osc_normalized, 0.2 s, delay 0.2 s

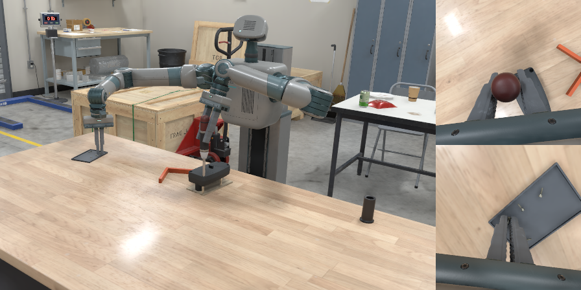R 565 -480 17, 0 0 -100, 83 -56 0, 6. L 623 159 226, 32 -12 -94, -34 -94 0, 33. Camera 1917 1129 730, -78 -54 -31, -58 81 3

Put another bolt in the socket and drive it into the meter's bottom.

[0.018, -0.005, -0.009, 0.000, 0.000, 0.000, 1.00, 0.000, 0.000, 0.000, 0.000, 0.000, 0.000, 0.76]
